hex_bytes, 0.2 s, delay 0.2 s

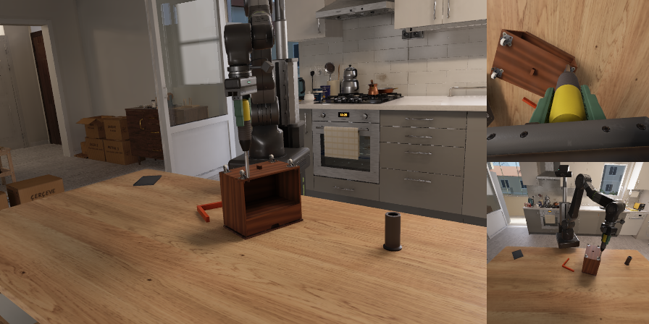R -10 152 1152, 0 100 0, -42 0 -91, 38. Base. Camera 503, -2 23 97, 100 7 0

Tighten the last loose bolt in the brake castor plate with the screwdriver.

7FE7FE7F0800800800FDF800800800
